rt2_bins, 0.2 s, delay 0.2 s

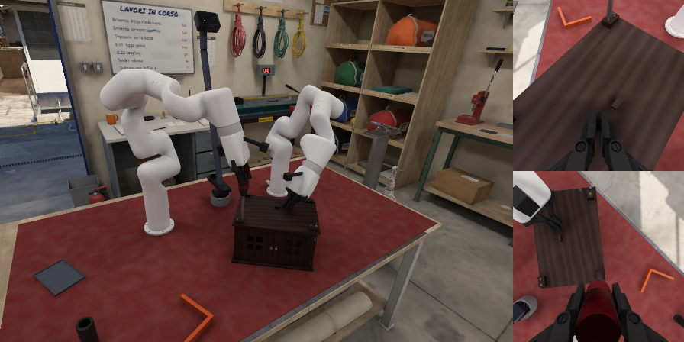R 417 -123 362, 22 22 -95, 70 -72 0, 36. L 437 78 204, 1 -60 -80, -100 0 -1, 7. Camera 1110 -556 762, -74 52 -42, 55 83 5

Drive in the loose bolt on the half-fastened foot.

0 128 128 128 128 128 128 179 128 128 128 128 128 128 230
